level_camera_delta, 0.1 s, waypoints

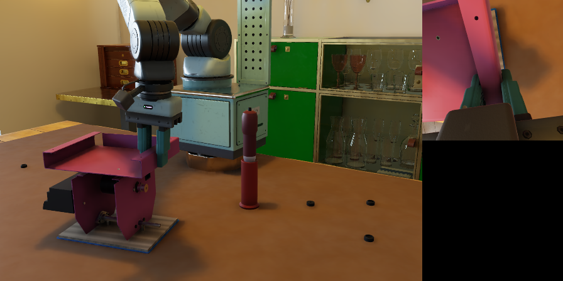R -116 245 792, -7 100 6, 94 8 -32, 26. Camera 417, 0 26 97, 100 2 0

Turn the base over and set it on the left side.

R499505501500500501474
